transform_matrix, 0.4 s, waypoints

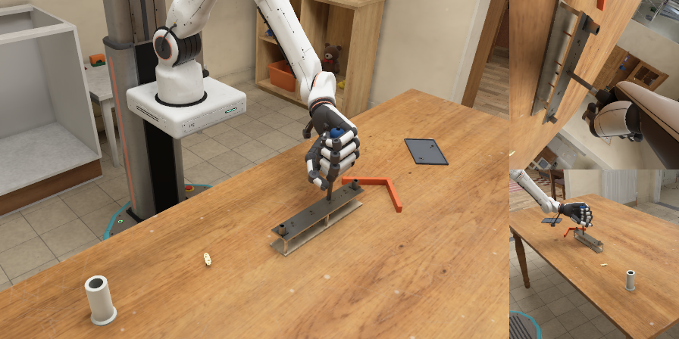R 723 -122 162, 19 -96 -19, 96 22 -18, 0, tips 50 91 145, 29 58 91, 8 55 94, -14 50 87, -31 48 83. Base. Camera 1228 -779 717, -60 58 -55, 69 73 1
matrix: -0.214 0.959 0.188 0.723 0.149 0.223 -0.963 -0.122 -0.965 -0.178 -0.191 0.162; gripper: 0.000; thumb: 0.050 0.091 0.145; index: 0.029 0.058 0.091; middle: 0.008 0.055 0.094; ring: -0.014 0.050 0.087; little: -0.031 0.048 0.083
base: 0.000 0.000 0.000

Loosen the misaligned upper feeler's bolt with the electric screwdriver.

matrix: -0.244 0.866 0.437 0.745 0.096 0.470 -0.877 -0.116 -0.965 -0.172 -0.198 0.162; thumb: 0.049 0.092 0.145; index: 0.029 0.065 0.082; middle: 0.007 0.064 0.084; ring: -0.015 0.059 0.079; little: -0.031 0.055 0.072
